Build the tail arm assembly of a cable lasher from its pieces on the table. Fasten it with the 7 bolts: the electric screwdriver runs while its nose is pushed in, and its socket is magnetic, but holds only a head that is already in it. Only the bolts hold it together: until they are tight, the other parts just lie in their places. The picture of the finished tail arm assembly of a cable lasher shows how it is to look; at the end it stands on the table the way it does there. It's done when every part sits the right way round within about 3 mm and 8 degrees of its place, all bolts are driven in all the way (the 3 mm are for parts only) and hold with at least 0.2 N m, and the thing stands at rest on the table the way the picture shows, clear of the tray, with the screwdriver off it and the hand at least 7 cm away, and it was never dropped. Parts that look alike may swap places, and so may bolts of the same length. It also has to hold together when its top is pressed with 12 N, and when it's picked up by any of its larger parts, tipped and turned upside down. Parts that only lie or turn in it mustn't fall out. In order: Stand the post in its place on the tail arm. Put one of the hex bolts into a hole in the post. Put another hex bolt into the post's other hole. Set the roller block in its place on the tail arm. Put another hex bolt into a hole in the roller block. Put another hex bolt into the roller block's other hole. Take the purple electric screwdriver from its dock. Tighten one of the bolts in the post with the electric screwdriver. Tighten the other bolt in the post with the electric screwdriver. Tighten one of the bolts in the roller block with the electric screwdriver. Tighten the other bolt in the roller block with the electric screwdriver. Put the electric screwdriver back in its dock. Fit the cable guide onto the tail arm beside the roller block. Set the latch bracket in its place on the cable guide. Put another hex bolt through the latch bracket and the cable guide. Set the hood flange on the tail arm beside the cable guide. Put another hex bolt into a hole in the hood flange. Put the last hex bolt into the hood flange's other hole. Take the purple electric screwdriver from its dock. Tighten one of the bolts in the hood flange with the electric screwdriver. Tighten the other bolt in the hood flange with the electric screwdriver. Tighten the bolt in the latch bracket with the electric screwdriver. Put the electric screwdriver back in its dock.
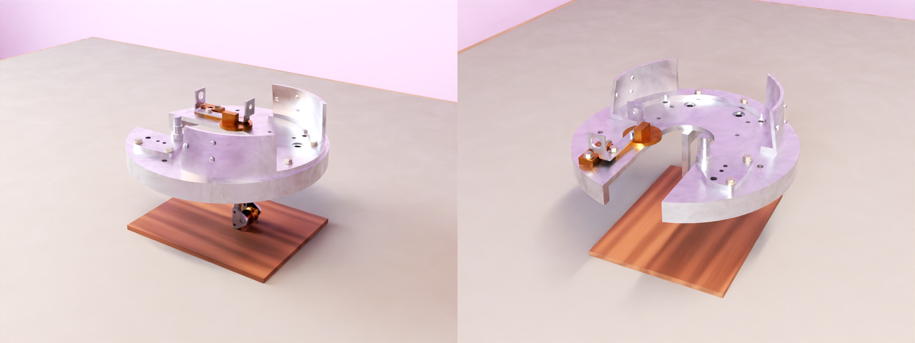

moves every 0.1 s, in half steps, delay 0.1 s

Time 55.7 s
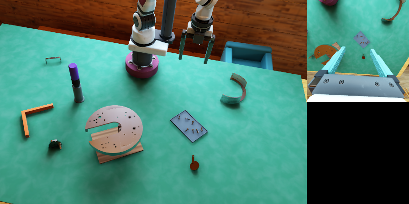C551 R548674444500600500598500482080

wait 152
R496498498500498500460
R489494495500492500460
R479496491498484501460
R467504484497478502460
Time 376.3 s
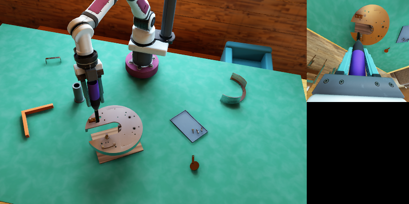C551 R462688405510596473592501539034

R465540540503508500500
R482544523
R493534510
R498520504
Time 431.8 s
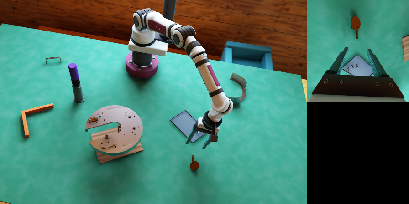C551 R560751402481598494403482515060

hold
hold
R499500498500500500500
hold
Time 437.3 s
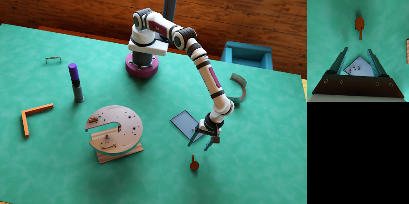C551 R561752402481598492403482514060

R502498489488490518462
R502498486486486522500
R501498484483486524500
R503500483483484527500
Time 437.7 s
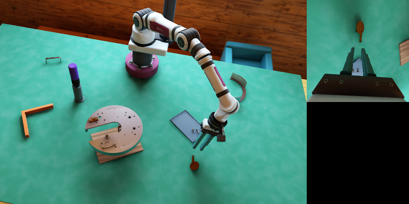C551 R561751399471594484404472509020

R503498480481484528500
R503498480481484528500
R504500482481484528500
R506500481481482528500
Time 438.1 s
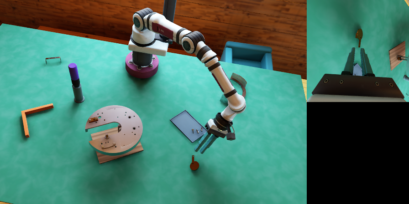C551 R562751395454582466412452503016

R507500483481482528500
R507498483481484528500
R506498481481484528500
R509498481481484528500
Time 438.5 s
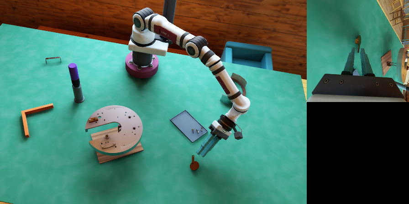C551 R563751392445567451423437501016

R509498481480482527500
R508500484481484526500
R505500487485486523500
R506502488487488519500
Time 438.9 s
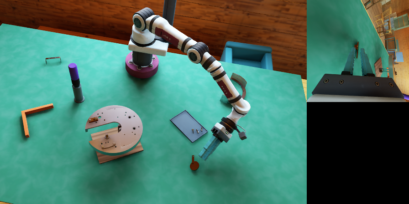C551 R564751388439546435438421502016

R507502493489492513500
R505504497493496507500
hold
hold
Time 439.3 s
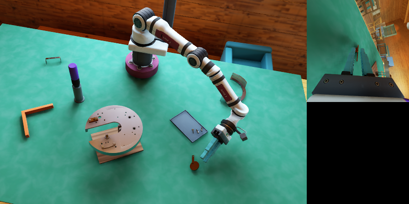C551 R565751386439537430445417504016

hold
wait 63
R499500498
R493508490500498500500
R486516483500496500500
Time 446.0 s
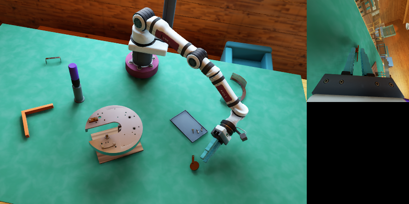C551 R565752386439537429445417504016

R483516480
R486512480
R490508485
R490508490
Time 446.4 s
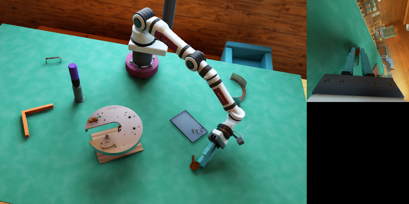C551 R562754382440537428445417504016

R489510491
R489510491
R490510493501500502500
hold
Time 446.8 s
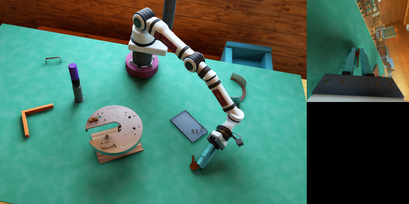C551 R562754381441536428445417503015

hold
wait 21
R496504498
R499496498500502500485
R502494499
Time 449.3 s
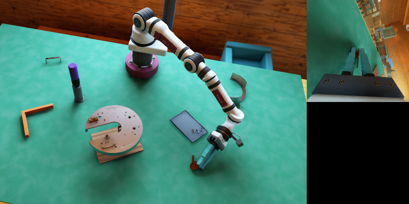C551 R561754381440536428445416503016

R503496500500500500500
hold
hold
R500500500
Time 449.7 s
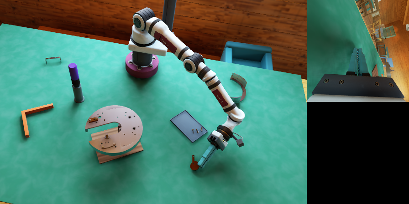C551 R562753380440536429445416504002

hold
hold
hold
R500490500
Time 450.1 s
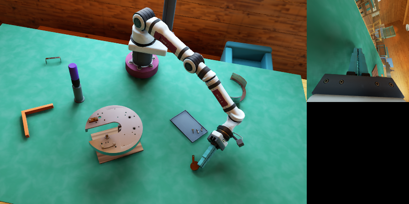C551 R562753380440536429445416504002

R500478500
R500466500
R500462500
R500472500
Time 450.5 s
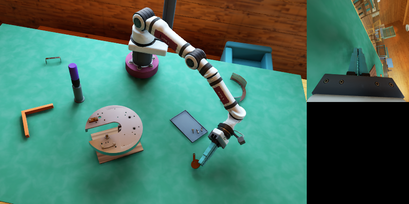C551 R562747380440536428445417503002

hold
hold
hold
hold
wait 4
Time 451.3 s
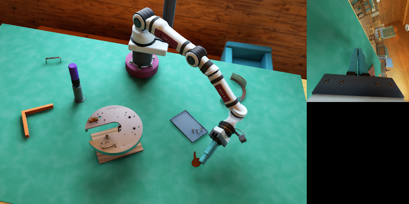C551 R562746380440536429445417504002

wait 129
R498496501
R493490505498506497500
R489484508494512492500
R480484514491516487500
R474488519488522484500
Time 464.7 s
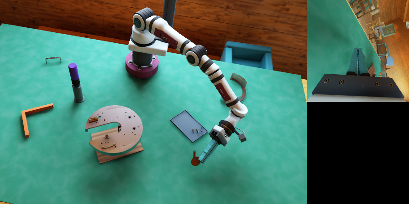C551 R560744381438537430443418507002

R471488521486526483500
R469490522484528482500
R469492525482530481500
R469494525482530481500
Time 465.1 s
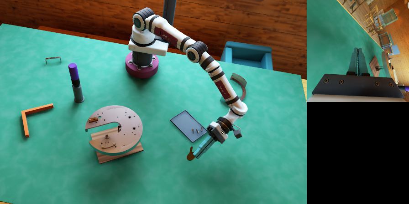C551 R554742386431539439435430529002

R469496525481530484500
R469496525482530486500
R469496525482530486500
R469496525480530485500
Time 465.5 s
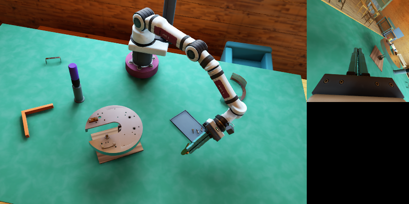C551 R548741391425540448435442549002

R471498525481530487500
R474498526481530487500
R473498527479530488500
R471498525479530491500
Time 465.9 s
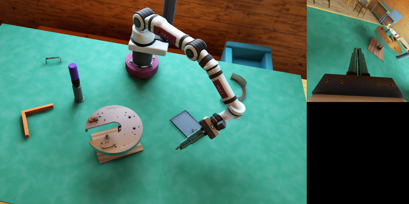C551 R542741397418542461444459572002

R473498527479532491500
R474500529479532491500
R474500529478530493500
R475500527478530493500
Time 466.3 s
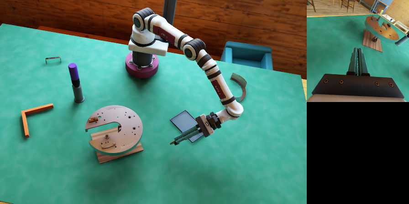C551 R537741403414543473460476589002

R475498527478530493500
R475500527478532493500
R475500527478532496500
R477500529477530499500
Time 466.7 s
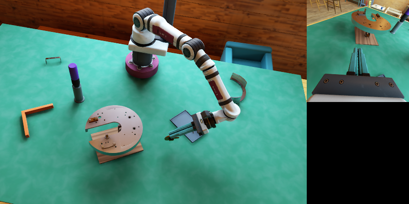C551 R532741408411543486481493598002

R478500528477530499500
R478500528477532499500
R478502528477532499500
R478502528478530501500
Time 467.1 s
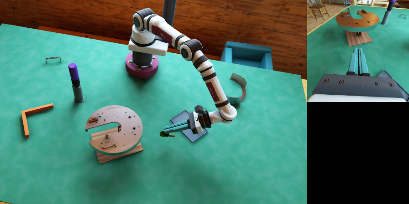C551 R527741414410543499504511599002

R479502530478530503500
R481502528478530503500
R481502528478530503500
R481502528476532505500
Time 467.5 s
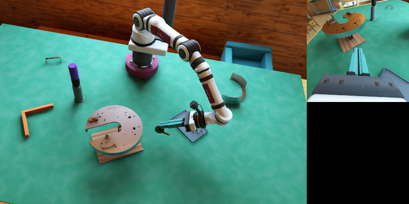C551 R523742419410542512525527593002

R481502528477532506500
R482502530479530508500
R482504530479530508500
R484504529479530508500
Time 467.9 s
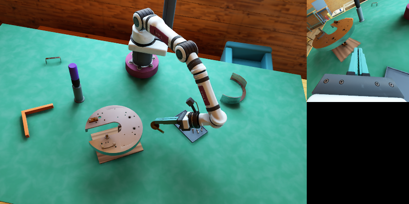C551 R519743425412541525543544579002

R484504529480530510500
R484504529479530512500
R485504530479530512500
R485504530479530512500
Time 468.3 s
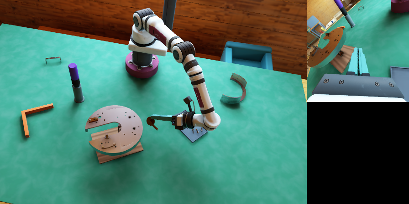C551 R516744430416540536553557563002

R485506528480530514500
R487508527482530516500
R488510528482530516500
R488512528482528516500
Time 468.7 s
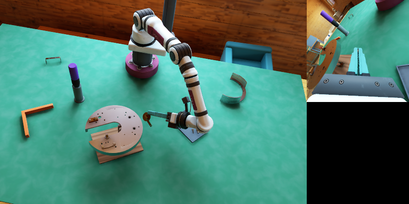C551 R512745437422537550558572538002

R489516525484526516500
R491520521486522515500
R495530513491514509500
R497534507495508503500
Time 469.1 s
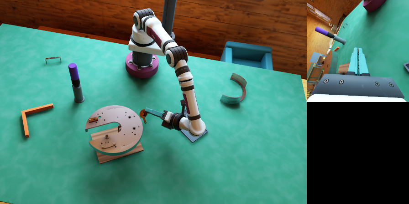C551 R510749442428535559555582519002

R500526503
R500516500
R500512500
R500510500
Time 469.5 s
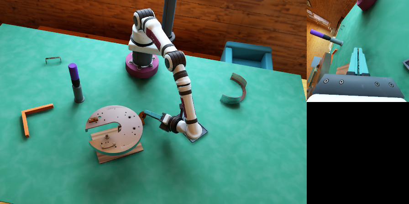C551 R509754442429535561554582517002

hold
hold
hold
hold
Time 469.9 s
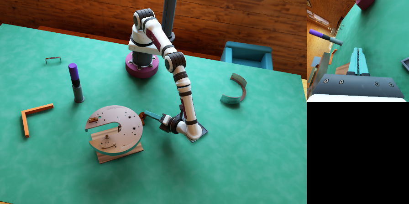C551 R510755442429535561554582517002

hold
hold
hold
R499502498500500500514
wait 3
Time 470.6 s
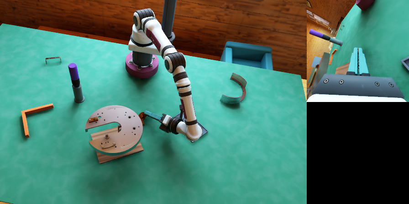C551 R510755442428534561554583516010

hold
hold
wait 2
R503500498
R510500493
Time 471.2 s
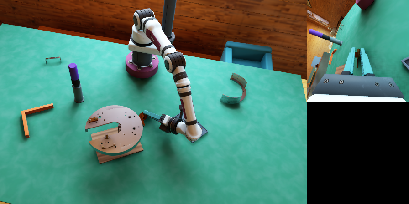C551 R509755442429535561554582517016

R515500487
R520498483
R522496482
R522494482
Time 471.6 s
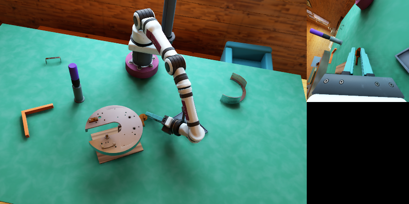C551 R513755439429535561554582517016

R517494486499498498500
R510498493
R503500498500500500500
R500500500
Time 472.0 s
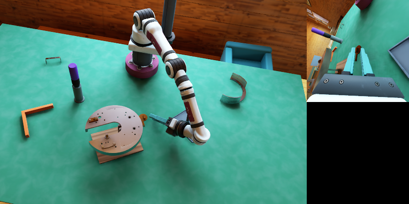C551 R516754437428536560555582517016

hold
hold
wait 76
R500494500
R500486500497498495500
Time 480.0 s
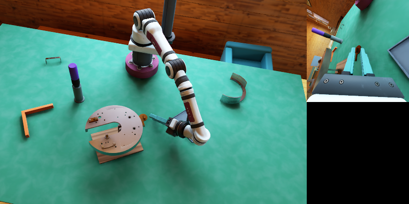C551 R516754437428535560554582517016

R499486498493496487514
R497490500497488482500
R494492499503480480500
R493494500505476479500
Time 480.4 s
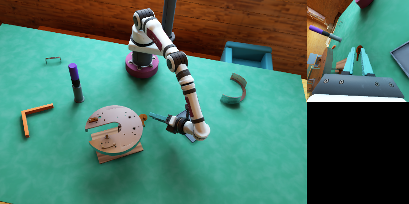C551 R516751437428543555561577519030

R492496499507472478500
R492498499508470477500
R492500499508470477500
R492498499509470479500
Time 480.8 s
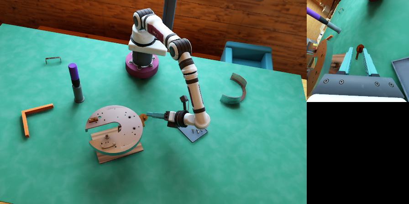C551 R514751437426553542567565536030

R492498499509470479500
R494500499508470477500
R494500499507470478500
R494500499507472478500
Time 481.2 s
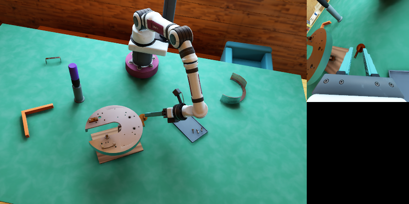C551 R513750437427561531567553552030

R493500497509472479500
R493500500509470479500
R493500500507470478500
R496500501507472478500
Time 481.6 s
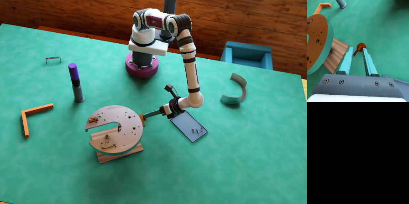C551 R511750437433573517559538571030

R496500501507472478500
R496500501508470477500
R496500501508470477500
R497500500507470478500
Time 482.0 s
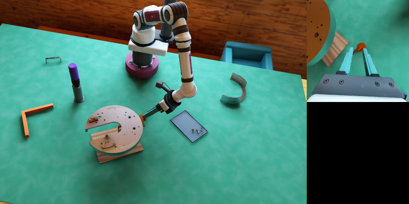C551 R510750438444582508547524585030

R497500500507470478500
R497500502507472478500
R497500502507472478500
R497500502507470478500
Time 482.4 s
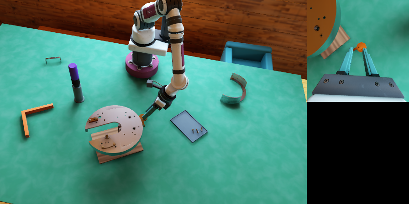C551 R510750438455590501533515593030

R497500502507470478500
R500500503507470478500
R500500503507470478500
R498502504507472478500
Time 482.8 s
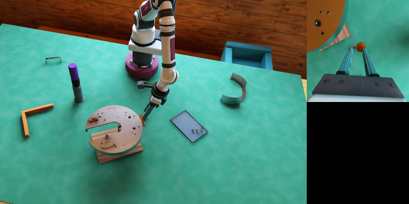C551 R509750439473596497510506599030

R498502504507472478500
R499500506507470478500
R498500504507472478500
R498502504504476482500
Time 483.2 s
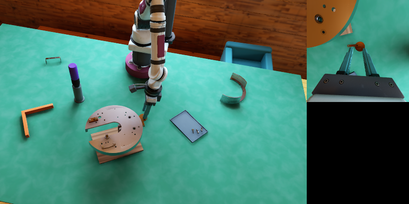C551 R508750440490599497489502599030

R500502503504480485500
R500502503502484489500
R498502501501490494500
R500502500500496497500
